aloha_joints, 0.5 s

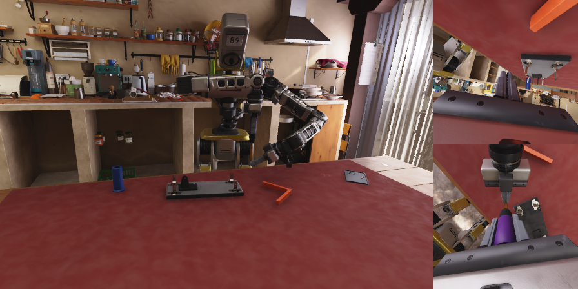R joints 95 1 -85 88 -86 95 4, 380 80 1004, 0 0 -100, 99 -12 0, 30. L joints 48 47 -66 93 116 -68 97, 383 92 851, -28 -76 -59, 94 -34 -1, 1. Torso joints 406. Base. Camera 1499 -140 1274, -96 6 -29, 5 100 3
[0.837, 0.812, -1.158, 1.615, 2.018, -1.190, 1.697, 0.01, 1.650, 0.010, -1.482, 1.528, -1.495, 1.665, 0.072, 0.27, 0.406, 0.000, 0.000, 0.000]

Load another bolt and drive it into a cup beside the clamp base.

[0.838, 0.813, -1.156, 1.616, 2.023, -1.190, 1.696, 0.00, 1.664, 0.012, -1.502, 1.526, -1.478, 1.647, 0.857, 0.00, 0.406, 0.000, 0.000, 0.000]
